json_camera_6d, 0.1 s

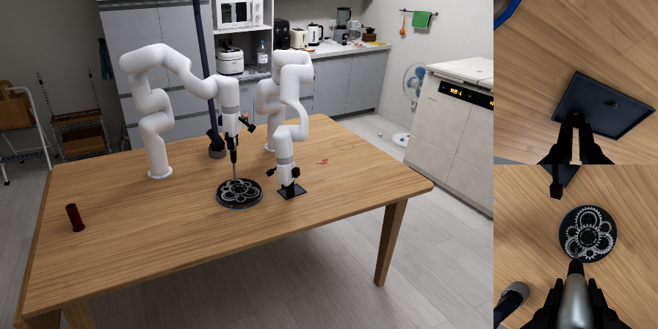R -62 -96 1434, 3 85 53, -36 50 -79, 34. L 196 120 1477, 20 89 40, 57 -44 69, 8. Camera 902, -3 -86 -52
{"right": {"position": [-0.062, -0.096, 1.434], "rotation": [0.932, 0.168, -0.320, -0.361, 0.501, -0.787], "gripper": 0.034}, "left": {"position": [0.196, 0.120, 1.477], "rotation": [-0.797, -0.094, 0.597, 0.572, -0.437, 0.695], "gripper": 0.008}}

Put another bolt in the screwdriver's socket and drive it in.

{"right": {"position": [-0.062, -0.097, 1.433], "rotation": [0.932, 0.168, -0.320, -0.360, 0.501, -0.787], "gripper": 0.022}, "left": {"position": [0.196, 0.120, 1.477], "rotation": [-0.797, -0.094, 0.597, 0.572, -0.436, 0.695], "gripper": 0.000}}
